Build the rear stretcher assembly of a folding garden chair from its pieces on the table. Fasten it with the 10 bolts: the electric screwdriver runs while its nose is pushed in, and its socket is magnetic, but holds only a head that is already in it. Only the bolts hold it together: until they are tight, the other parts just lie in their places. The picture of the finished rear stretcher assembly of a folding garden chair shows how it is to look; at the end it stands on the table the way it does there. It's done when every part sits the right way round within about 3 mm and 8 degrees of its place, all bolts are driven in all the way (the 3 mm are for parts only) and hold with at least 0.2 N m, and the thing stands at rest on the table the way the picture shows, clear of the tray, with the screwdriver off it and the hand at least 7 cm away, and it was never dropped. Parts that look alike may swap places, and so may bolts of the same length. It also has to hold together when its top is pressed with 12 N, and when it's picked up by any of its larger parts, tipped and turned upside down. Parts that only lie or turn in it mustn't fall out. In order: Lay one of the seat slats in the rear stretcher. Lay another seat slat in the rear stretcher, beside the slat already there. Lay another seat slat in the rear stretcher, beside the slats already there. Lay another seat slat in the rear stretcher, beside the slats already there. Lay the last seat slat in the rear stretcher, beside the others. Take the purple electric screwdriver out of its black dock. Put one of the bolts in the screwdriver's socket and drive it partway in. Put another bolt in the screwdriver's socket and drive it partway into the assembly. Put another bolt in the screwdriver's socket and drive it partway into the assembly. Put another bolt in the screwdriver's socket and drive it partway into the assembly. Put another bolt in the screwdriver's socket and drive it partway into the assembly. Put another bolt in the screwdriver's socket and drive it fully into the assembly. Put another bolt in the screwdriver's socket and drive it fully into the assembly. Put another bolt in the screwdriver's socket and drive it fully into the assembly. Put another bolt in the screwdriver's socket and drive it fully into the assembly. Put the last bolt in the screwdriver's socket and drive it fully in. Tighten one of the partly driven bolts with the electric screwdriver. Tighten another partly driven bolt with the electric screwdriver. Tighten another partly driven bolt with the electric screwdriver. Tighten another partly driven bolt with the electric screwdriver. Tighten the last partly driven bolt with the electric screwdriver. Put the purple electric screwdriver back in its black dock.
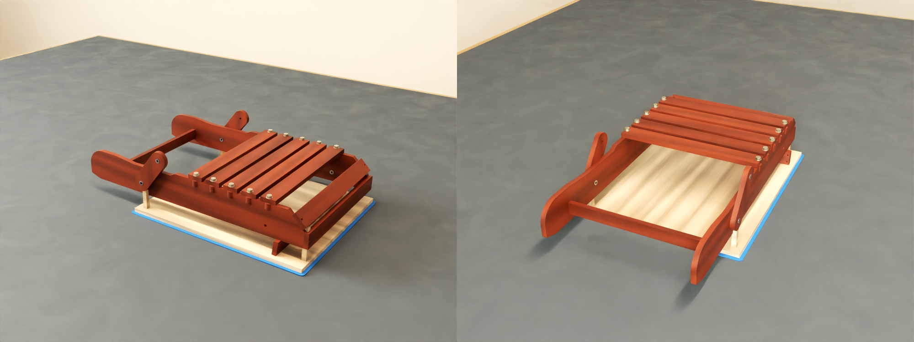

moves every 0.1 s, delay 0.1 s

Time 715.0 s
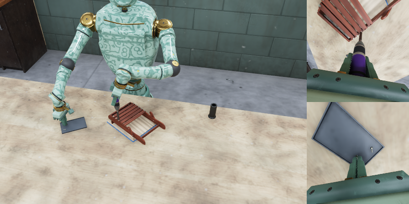C540 R366800556499600500471500404002e364740628 L444750548466594505485500401032e525714579

hold
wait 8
R500494501 L500493501
R501483501 L499484501500500501500
R510477505499499492500 L491481507501500504500
R523478514497497480500 L479486517501500508500
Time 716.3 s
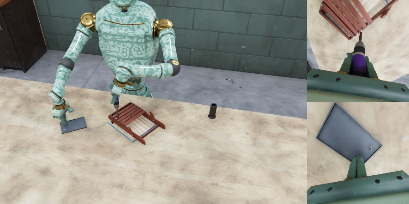C540 R367795556501600499471499404002e363739629 L444746549464593505485500401032e525713579

R533483523495495470500 L469493526502500512500
R540484528494494464500 L465496530502500515500
R543484529493494461500 L465498530502500516500
R542484528492495462500 L465499529502500516500
R535484524492496467500e506520530 L465499528502500516500
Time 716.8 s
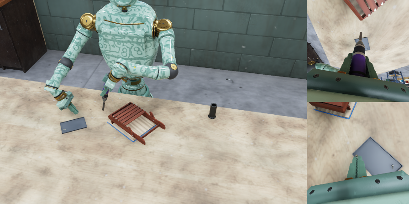C540 R386786569556582491481502402002e357748644 L426743563443581508485499401032e523720581

R526485518494497476500 L467499526502500515500
R519486510497498485500 L472499522502500512500
R512487504 L480499516502500509500
R507490501 L488499509501500506500
L495498504
